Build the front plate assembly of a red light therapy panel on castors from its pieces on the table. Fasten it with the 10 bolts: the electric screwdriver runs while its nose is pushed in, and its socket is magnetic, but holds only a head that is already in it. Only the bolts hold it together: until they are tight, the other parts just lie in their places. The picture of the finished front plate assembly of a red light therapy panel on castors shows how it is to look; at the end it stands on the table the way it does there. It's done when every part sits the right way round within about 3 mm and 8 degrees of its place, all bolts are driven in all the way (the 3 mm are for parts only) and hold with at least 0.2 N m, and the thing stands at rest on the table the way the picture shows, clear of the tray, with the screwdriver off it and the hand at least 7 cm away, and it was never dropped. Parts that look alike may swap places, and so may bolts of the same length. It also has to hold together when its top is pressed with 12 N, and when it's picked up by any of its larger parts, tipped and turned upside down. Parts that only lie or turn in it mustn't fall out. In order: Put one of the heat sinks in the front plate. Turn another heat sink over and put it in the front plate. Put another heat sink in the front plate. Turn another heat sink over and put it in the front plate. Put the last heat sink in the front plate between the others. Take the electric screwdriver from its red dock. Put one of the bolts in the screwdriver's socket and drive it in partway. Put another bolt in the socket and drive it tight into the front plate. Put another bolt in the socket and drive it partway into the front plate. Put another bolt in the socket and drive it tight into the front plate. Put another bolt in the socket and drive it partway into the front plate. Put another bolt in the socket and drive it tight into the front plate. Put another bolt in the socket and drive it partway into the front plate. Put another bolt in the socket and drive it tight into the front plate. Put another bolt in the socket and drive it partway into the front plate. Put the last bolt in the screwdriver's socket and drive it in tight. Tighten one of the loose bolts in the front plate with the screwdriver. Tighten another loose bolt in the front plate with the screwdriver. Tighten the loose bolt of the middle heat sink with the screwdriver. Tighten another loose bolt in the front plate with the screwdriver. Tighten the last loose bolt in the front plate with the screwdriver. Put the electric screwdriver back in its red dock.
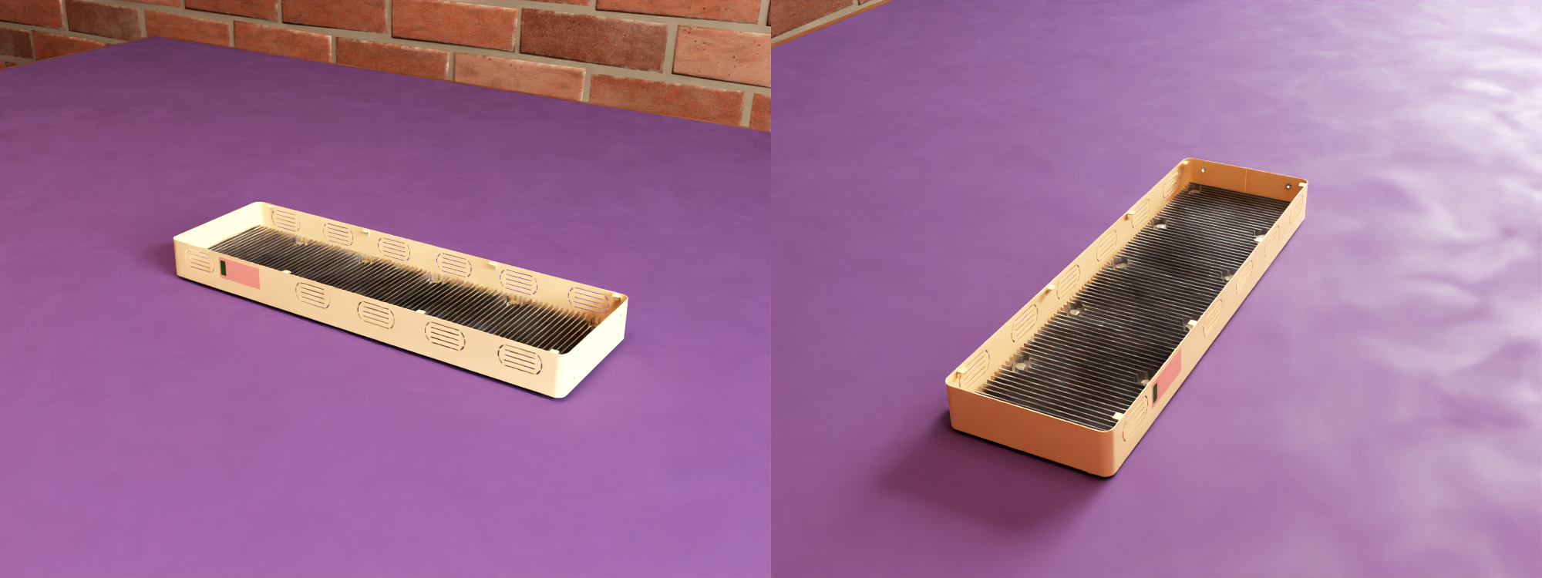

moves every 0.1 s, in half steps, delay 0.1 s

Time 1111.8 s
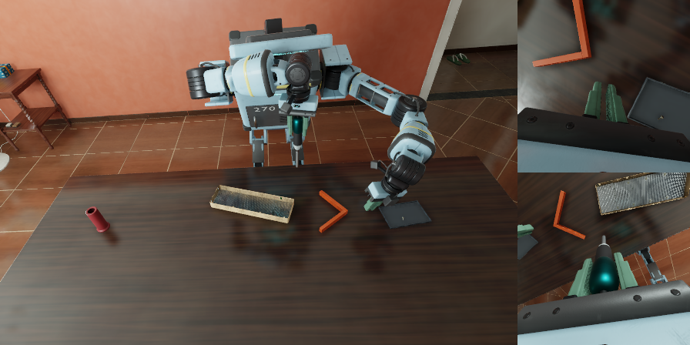C544 R521647445499600499404500527034e448607466 L582706411473596512595524522010e623653478

R500508500 L602518484475528473500
R500506500 L589518485477526477500
R500506500 L566520490484520481500
R499504502 L542520493489512487500
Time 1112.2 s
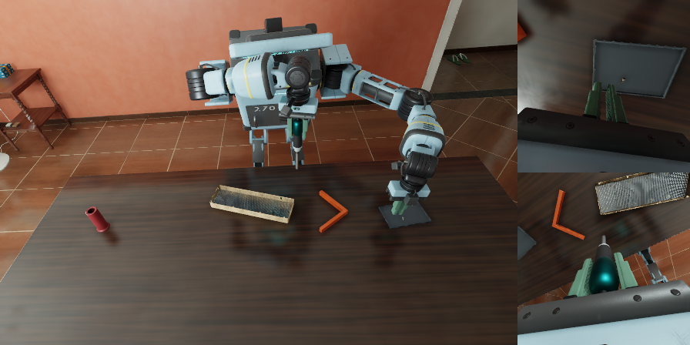C544 R521649445499600499404500526034e448608466 L605710408493600497600507497010e630651484

R499502502 L521518495495506494500
R500502500 L508512499497502498500
R500500500
L500502500500500500500
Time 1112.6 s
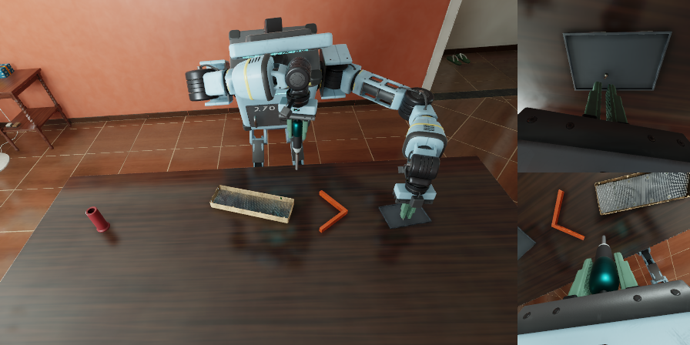C544 R521650445499600499404500527034e448608466 L611713407499600491600500490010e631653486

L500500500
hold
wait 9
L499508502500498500500
L499516502500496500500
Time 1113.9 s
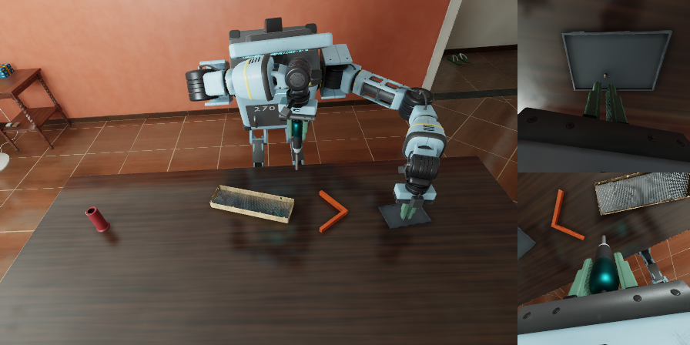C544 R521650445499600499404500527034e448608466 L611714407499600491600500490010e631653486

L500520500
L500518500
L500516500
L500514500
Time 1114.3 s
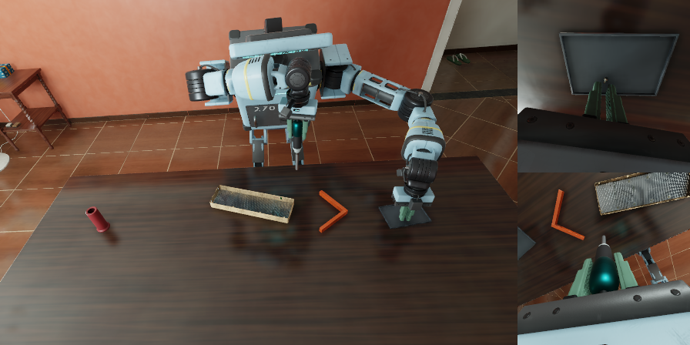C544 R521650445499600499404500527034e448608466 L611717407499600492600500492010e631654486

L500512500
L500508500
L500504500
hold
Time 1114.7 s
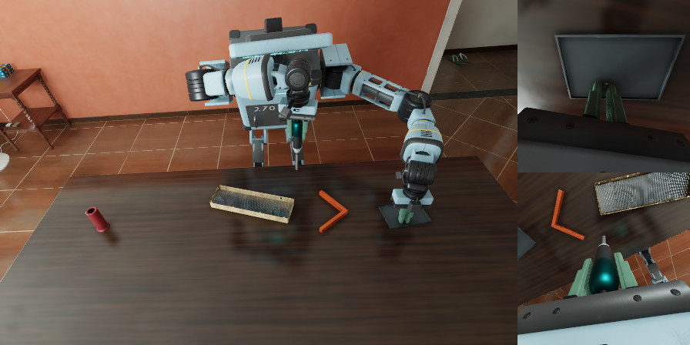C544 R521650445499600499404500526034e448608466 L611720407499600492600500492010e631655486

hold
hold
hold
hold
hold
hold
hold
hold
hold
hold
L501502498
hold
hold
L501502498
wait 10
L501502498500500500491
hold
hold
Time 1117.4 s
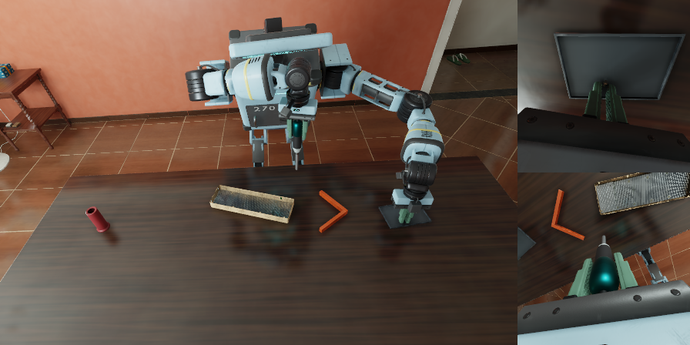C544 R521650445499600499404500526034e448608466 L611720407499600492600500492009e631655485

hold
hold
hold
L497502500
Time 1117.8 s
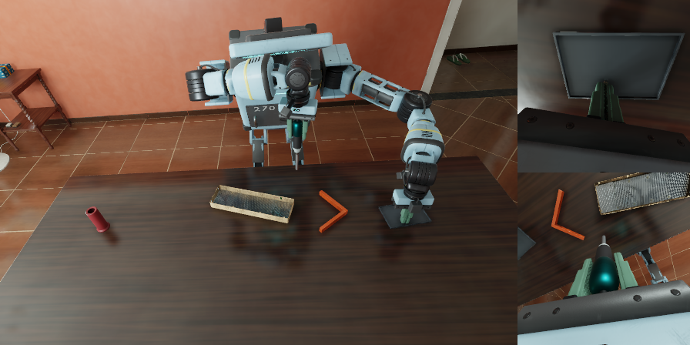C544 R521650445499600499404500526034e448608466 L611720407499600492600500492002e631655485

hold
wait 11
L500500500
R500500500 L500494500
L497486500500498500500
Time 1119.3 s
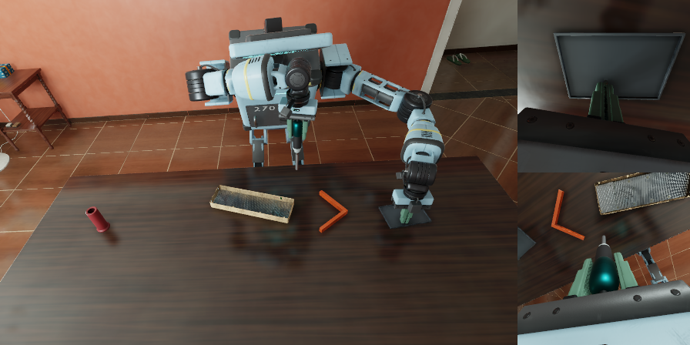C544 R521650445499600499404500526034e448608466 L611720407499600492600500492002e631655485

R500502500 L487478505502494504500
R500502500 L473476510506488512500
R499504502 L453476521511480520500
R499504502 L432478530516472526500
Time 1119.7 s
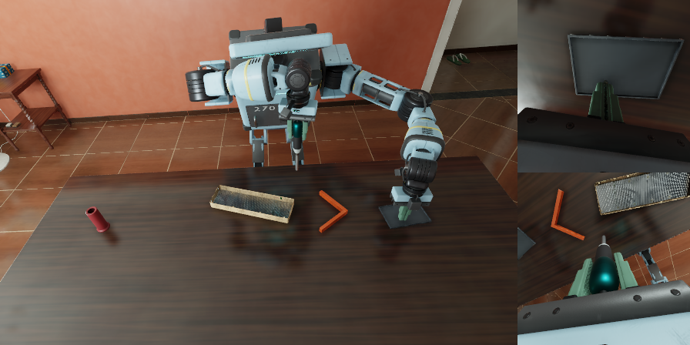C544 R521651445499600499404500526034e448609466 L608716408495600494600504497002e631654485

R500504500 L415484538519464533500e505500503
R501504498 L403490544522458538500
R503504500501500498500 L402492546527456538500
R502502501 L400490544529458538500
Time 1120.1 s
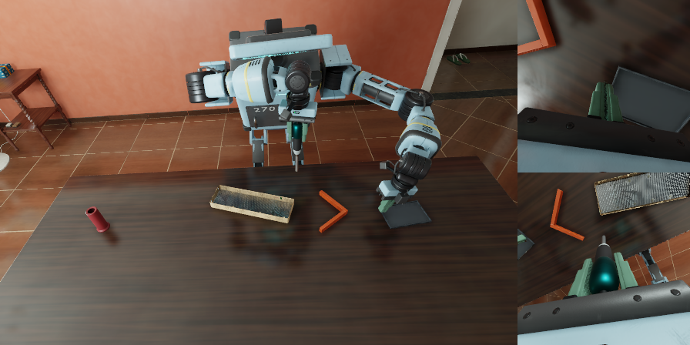C544 R521652445499600500404500527034e447610465 L590712416473596503593525525002e632655486

R499504502 L398492543532460538500
R500504500 L400490542536462535500
R500504500 L401488540541464536500e494520501
R500504500 L402486538542466534500
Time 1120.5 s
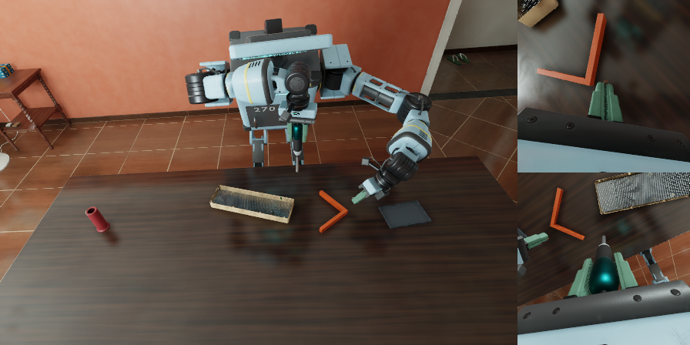C544 R521653445500600500404500527034e447610465 L568710425446583513571537559002e632659488

R499504502 L402488541543468533500
R499504502 L403488544547470531500
R500504500 L407486542548474529500
R500504500 L410486541548478529500e486530495
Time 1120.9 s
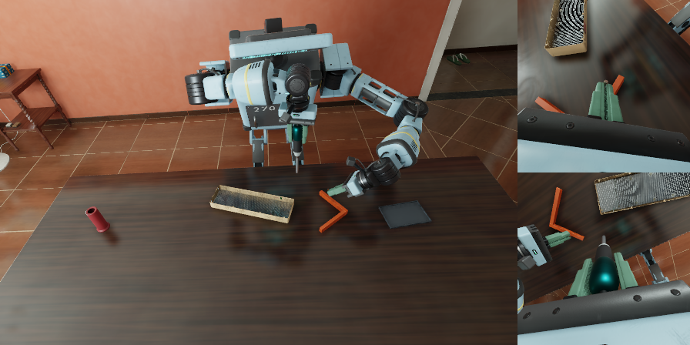C544 R521655445500600500404500526034e447611465 L547707434424562521545527585002e630665487

R500504500 L417488537541482524500
R500502500 L424490532533486519500
R500502500 L438492522522490513500
R500504500 L456496513511494508500
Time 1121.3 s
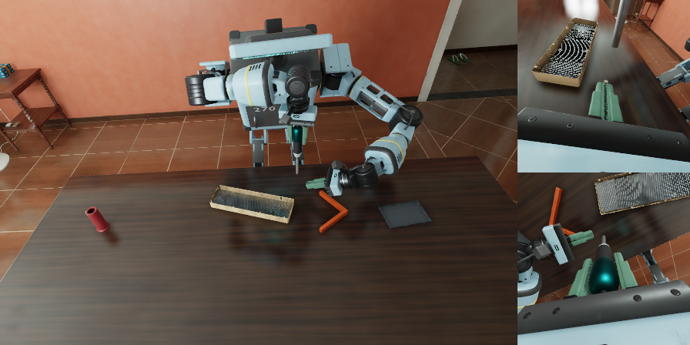C544 R521656445500600500404500526034e447611464 L528705443412539526530504595002e627671486

L474500506
R500500500 L485500504
L493500503500500500500
hold
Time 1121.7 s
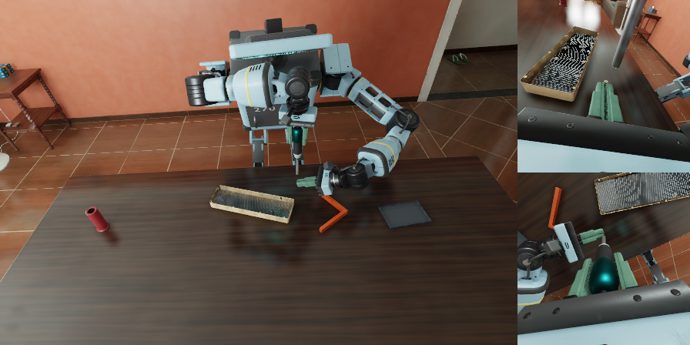C544 R521657445500600500404500527034e447612464 L521704445410535525527500596002e624674485

hold
hold
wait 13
R500502497500506500500
R497512493500520500500
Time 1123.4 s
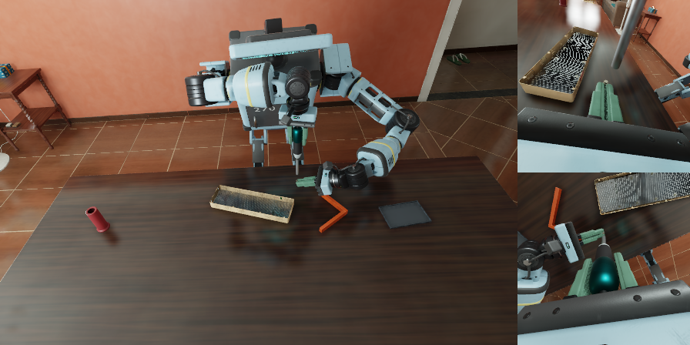C544 R521657445500600500404500527034e447612464 L521704445410535525527500596002e624674485

R495520494500532500500
R495522497500538500500
R498520499500540500500
R500516503500538500500
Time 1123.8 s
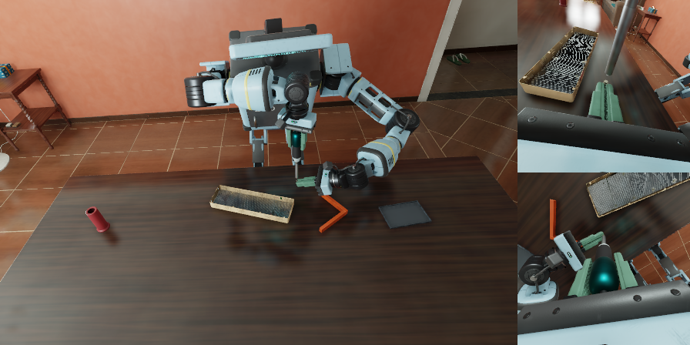C544 R520661444500600500412500547034e446612464 L521704445410535525527500596002e624674485

R500510503500532500500
R500504500
R502502501500498500500
R502502501500480500500
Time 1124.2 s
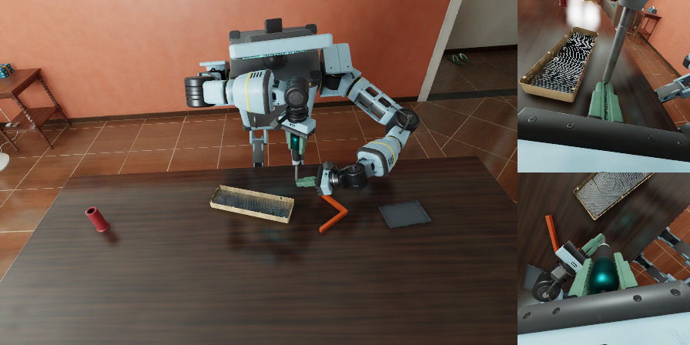C544 R520663444500600500424500565034e445613464 L521704445410535525527500596002e624674485

R502500501500462500500
R500500500500444500500
R501500498500432500500e500508497
R501500498500428500500
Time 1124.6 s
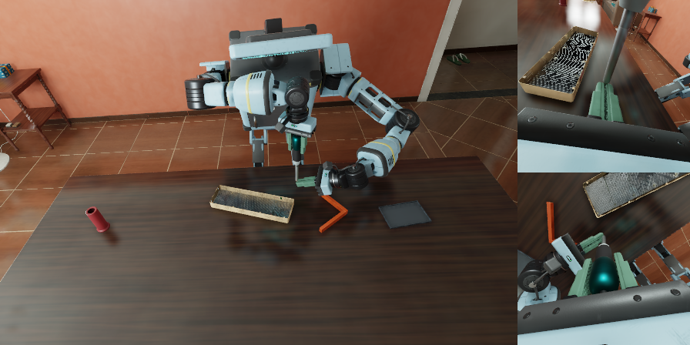C544 R520664444500600500409500542034e446614463 L521704445410535525527500596002e624674485

R502500501500426500500
R500500500500426500500
R500500500500428500500
R500500500500428500500
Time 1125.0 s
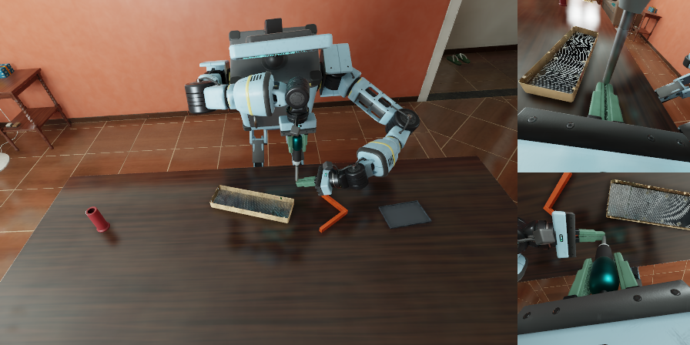C544 R521664444500600500401500487034e446617462 L521704445410535525527500596002e624674485

R502500501500436500500
R502498501500454500500
R500498500500484500500
R500498500500526500500
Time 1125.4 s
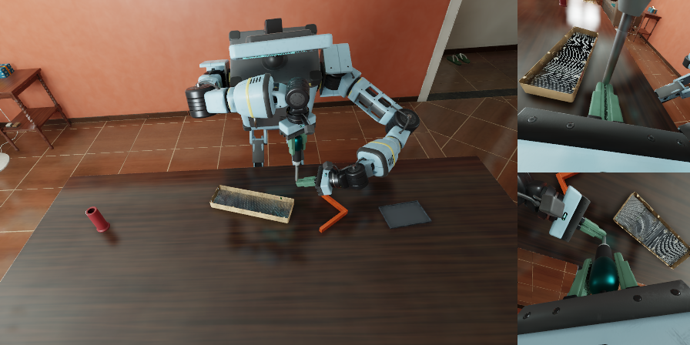C544 R521664444500600500417500444034e446620461 L521704445410535525527500596002e624674485

R498498499500560500500
R498498499500572500500
R498498499500574500500
R499498502499572502500e500478507
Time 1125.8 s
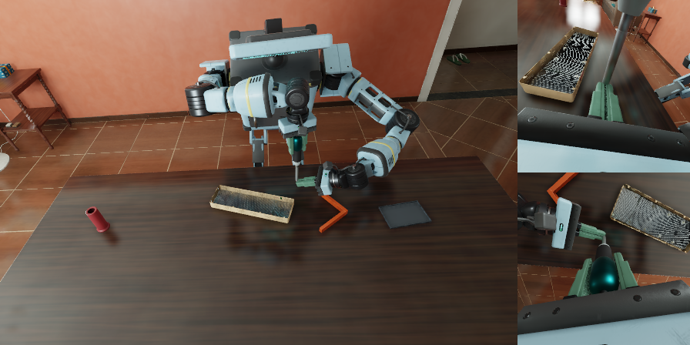C544 R521664444501600500403501476034e446618461 L521704445410535525527500596001e624674485

R499498502499572502500
R499498502499574502500
R499500502499570502500
R500498500500560500500
